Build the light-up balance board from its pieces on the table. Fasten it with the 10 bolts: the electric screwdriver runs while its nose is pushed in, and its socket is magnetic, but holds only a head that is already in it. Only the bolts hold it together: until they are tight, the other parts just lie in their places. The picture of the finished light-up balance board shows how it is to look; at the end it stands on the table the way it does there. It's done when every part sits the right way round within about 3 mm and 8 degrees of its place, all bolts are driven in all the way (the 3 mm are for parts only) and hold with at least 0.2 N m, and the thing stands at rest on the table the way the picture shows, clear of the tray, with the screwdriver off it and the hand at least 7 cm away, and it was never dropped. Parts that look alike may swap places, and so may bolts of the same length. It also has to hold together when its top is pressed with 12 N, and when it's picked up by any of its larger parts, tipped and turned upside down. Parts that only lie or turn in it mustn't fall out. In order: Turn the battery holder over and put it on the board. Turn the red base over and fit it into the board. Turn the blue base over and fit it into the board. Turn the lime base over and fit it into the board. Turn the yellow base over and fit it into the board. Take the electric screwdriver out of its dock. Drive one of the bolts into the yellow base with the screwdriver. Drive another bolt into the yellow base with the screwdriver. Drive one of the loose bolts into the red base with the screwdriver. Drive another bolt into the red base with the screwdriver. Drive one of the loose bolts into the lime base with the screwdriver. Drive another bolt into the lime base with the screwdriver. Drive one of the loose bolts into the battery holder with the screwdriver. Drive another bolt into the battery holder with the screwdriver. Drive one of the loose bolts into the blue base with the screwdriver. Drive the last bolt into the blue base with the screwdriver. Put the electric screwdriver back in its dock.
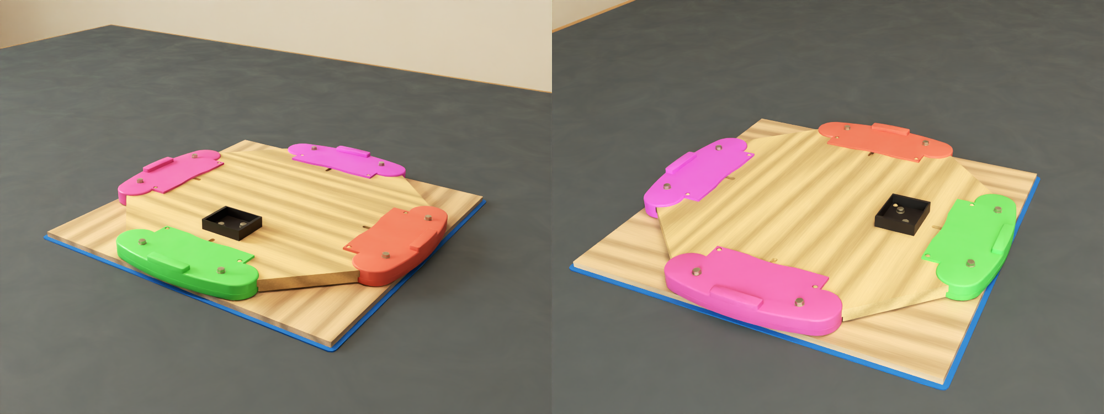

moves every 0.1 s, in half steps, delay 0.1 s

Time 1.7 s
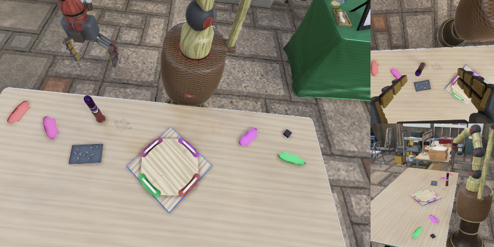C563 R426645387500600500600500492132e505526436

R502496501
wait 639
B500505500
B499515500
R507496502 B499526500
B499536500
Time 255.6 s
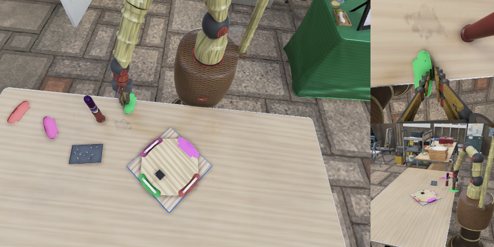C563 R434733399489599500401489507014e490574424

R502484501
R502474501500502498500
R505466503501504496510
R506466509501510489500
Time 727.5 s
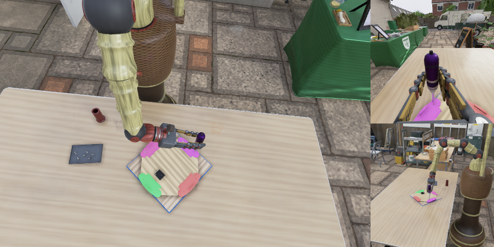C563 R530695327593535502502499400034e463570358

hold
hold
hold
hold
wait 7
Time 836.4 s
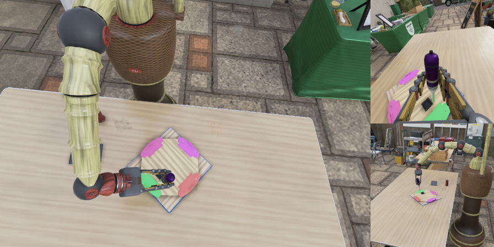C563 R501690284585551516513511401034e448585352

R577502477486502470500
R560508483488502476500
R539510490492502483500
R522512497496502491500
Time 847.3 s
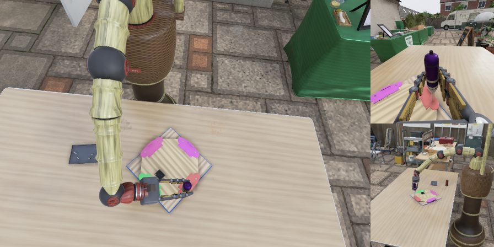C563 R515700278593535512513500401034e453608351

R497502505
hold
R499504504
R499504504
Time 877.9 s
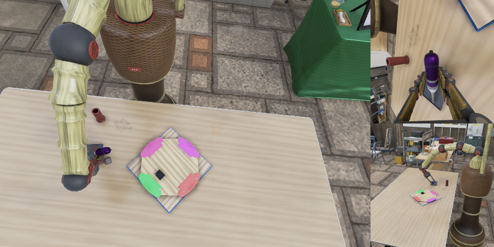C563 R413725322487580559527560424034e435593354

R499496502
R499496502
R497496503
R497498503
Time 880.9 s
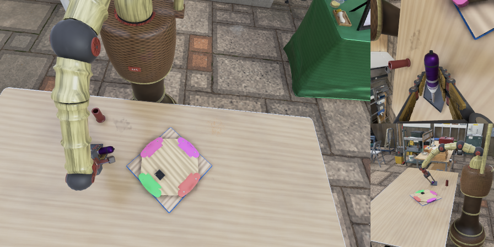C563 R417723322487580559527560424034e438590353

hold
hold
hold
hold
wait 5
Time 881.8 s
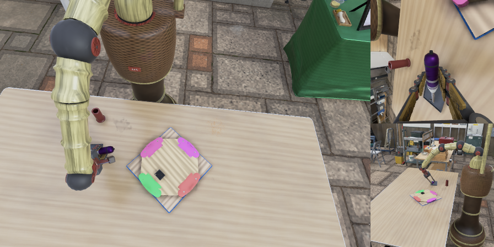C563 R417723322487580559527560424034e438590353

hold
hold
hold
hold
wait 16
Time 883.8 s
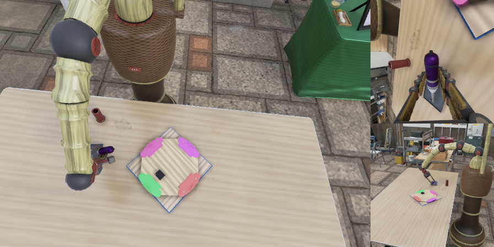C563 R417723322487580559527560424034e438590353

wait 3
R502492501
R506488500500500498500
R514482497499502494500
R527472493499504488500
R544458487498506482500
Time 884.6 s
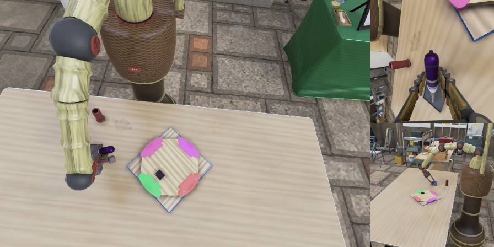C563 R419722322489581558528559424034e438589353

R561448481496508476500
R574442475497510470500
R578440474496510466500
R578440472495512464500
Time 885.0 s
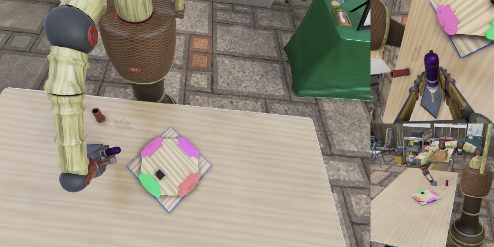C563 R433711317508582556534551421034e439580354

R575444471495512464500
R574448473497512464500
R574452475497512462500
R575454477495512462500
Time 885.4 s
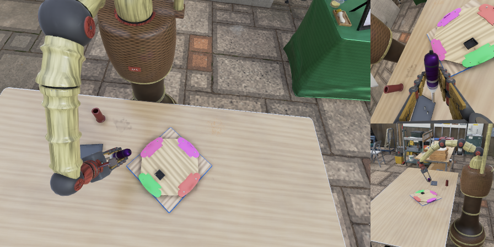C563 R447702311530580552539540417034e438577354

R573458478495512464500
R568462477495512464500
R566470477495510462500
R566476477495512462500
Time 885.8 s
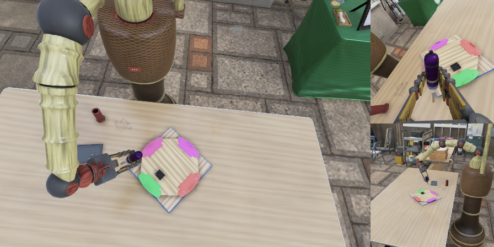C563 R462694306554570546541526413034e438577354

R566482482495512464500
R564486484495512464500
R564488484495512462500
R562494485495510464500
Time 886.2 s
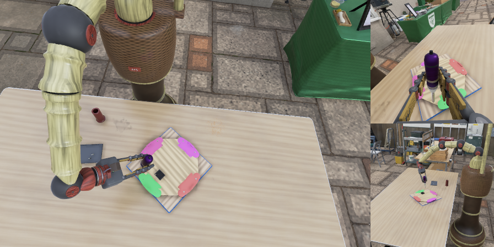C563 R478690300576553538538511408034e438585353

R552502485497510470500
R541510490498508476500
R526516496498506484500
R515516501498504490500
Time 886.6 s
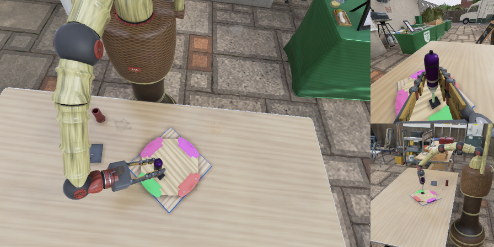C563 R487691297586539533535502406034e439593352

R505510503
R499504504
hold
hold
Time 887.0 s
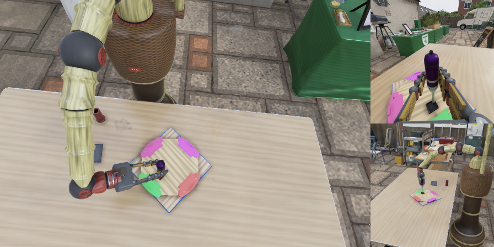C563 R489695297588536531533500406034e439598352

hold
hold
R499496504
hold
hold
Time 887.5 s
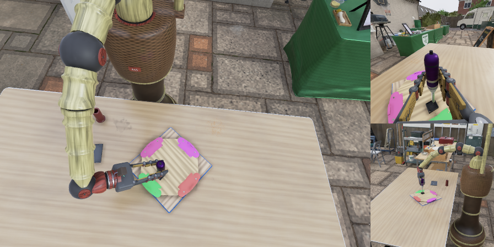C563 R489695297588536531533500406034e439598352

R499494502
hold
hold
hold
hold
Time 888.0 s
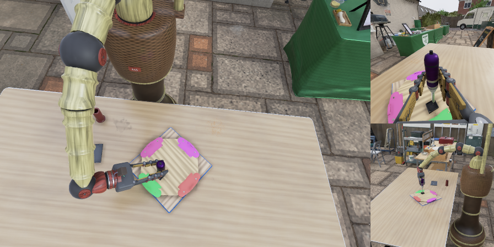C563 R489695297588536531533500406034e439598352

hold
hold
hold
hold
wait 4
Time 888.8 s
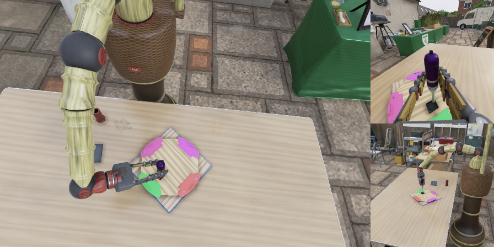C563 R489695297588536531533500406034e439598352

hold
hold
hold
hold
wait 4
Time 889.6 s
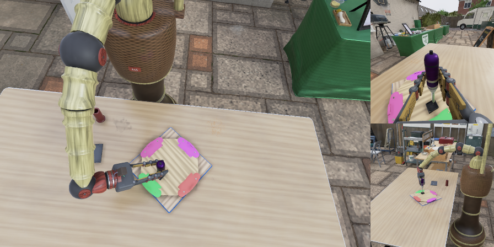C563 R489695297588536531533500406034e439598352

hold
hold
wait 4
R499496502500500498500
R497502503
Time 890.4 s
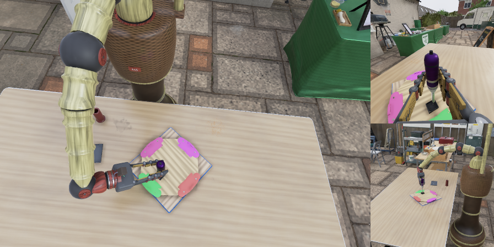C563 R489695297588536531533500406034e439598352

R497506505
R497506505
R497502503
R497500503
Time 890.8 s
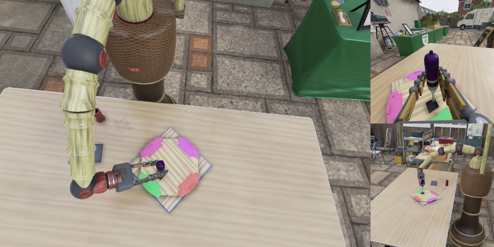C563 R489697297588535531533499406034e439601353

R499500502
R498500500
hold
R501496504
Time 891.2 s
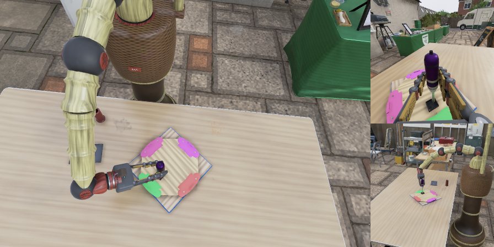C563 R489698297588535531533500406034e439602353

R500494506
R496494507
hold
R499496502
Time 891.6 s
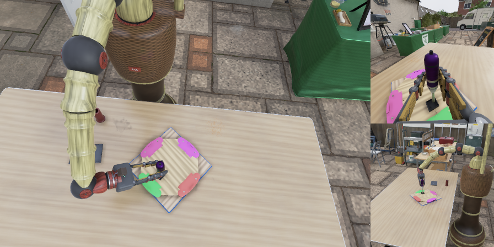C563 R489698297588535531533499406034e439601353

R500496500
hold
hold
hold
hold
